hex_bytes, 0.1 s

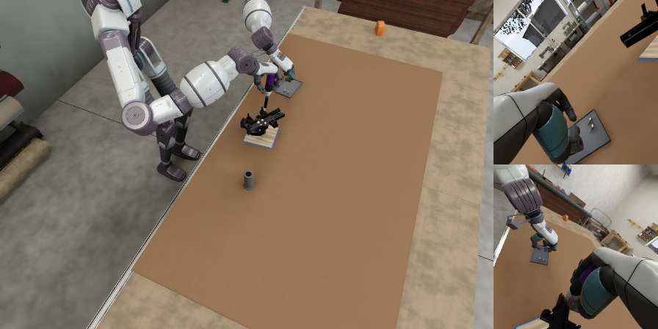R 90 1034 1182, 12 99 0, 86 -10 51, 25, tips 21 37 152, 33 82 154, 9 83 154. L 196 1200 1440, 16 98 11, -85 8 53, 2, tips 24 -42 133, 27 -75 135, 9 -55 93. Base. Camera 2033, 0 80 59, 100 0 0

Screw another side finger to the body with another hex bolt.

7FD7FF805800800800EAA8008008008008008008008008007C28188477B58476A3FB5800800800800800800800800800800800800
